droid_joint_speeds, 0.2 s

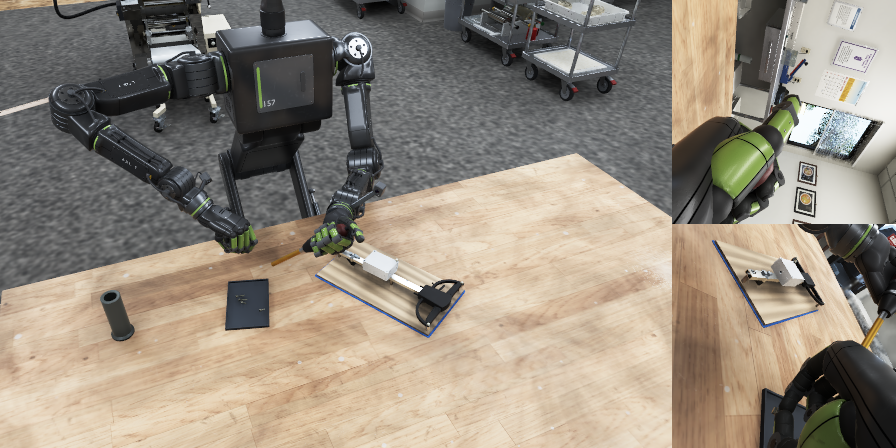R joints 102 73 -128 119 77 -16 -11, 439 -235 60, 26 5 -96, 52 83 19, 0, tips 19 41 105, 19 54 107, 7 45 63, -10 43 56, -22 42 51. L joints 36 -5 -33 74 23 -1 135, 637 -103 259, 32 -67 67, -89 2 45, 0, tips 66 -95 79, 21 -40 77, 5 -33 69, -11 -33 68, -29 -46 76. Torso joints 353. Base. Camera 1402 -387 907, -73 30 -62, 38 93 1

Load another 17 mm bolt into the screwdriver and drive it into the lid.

[-1.06, 0.33, 1.05, 0.25, -2.19, -0.06, 2.24, 1.00, 0.000, 0.000, 0.000, 0.000, 0.000, 0.000, 0.000, 0.000, 0.000, 0.000, 0.000, 0.000, 0.000, 0.000, 0.000, 0.24, -0.06, -0.28, -0.50, 0.65, 0.45, -0.06, 1.00, 0.000, 0.000, 0.000, 0.000, 0.000, 0.000, 0.000, 0.000, 0.000, 0.000, 0.000, 0.000, 0.000, 0.000, 0.000, 0.001, 0.000, 0.000, 0.00]
